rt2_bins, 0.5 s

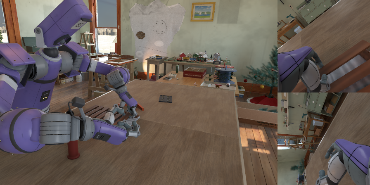R 663 -225 991, 4 99 14, 80 5 -60, 23, tips 17 20 107, 17 73 107, 6 43 74, -10 41 66. L 480 123 807, -12 0 -99, -99 2 12, 11, tips 17 -28 107, 17 -64 108, 7 -45 63, -10 -43 56. Base. Camera 905 -724 1237, -37 88 -29, 92 40 2

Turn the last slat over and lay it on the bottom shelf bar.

0 128 128 128 128 128 128 194 128 128 128 128 128 128 128 128 128 128 128 128 128 128 124 129 128 127 255 128 128 128 128 128 128 128 128 128 128 128 128 128 128 128
